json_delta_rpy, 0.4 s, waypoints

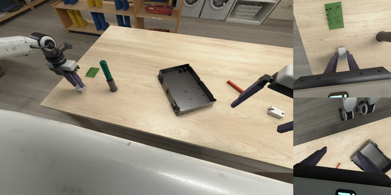R 370 -301 218, 0 0 -100, 42 91 0, 128. L 442 507 52, 0 0 -100, 5 -100 0, 35. Base. Camera 138 17 555, 53 13 -84, 24 -97 0

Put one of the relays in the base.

{"right": {"position": {"x": -0.2, "y": 0.1, "z": 0.1}, "rotation": {"roll": -0.1, "pitch": 0.0, "yaw": 0.8}}, "left": {"position": {"x": 0.2, "y": -0.2, "z": -17.8}, "rotation": {"roll": -0.1, "pitch": -0.2, "yaw": 0.0}}}
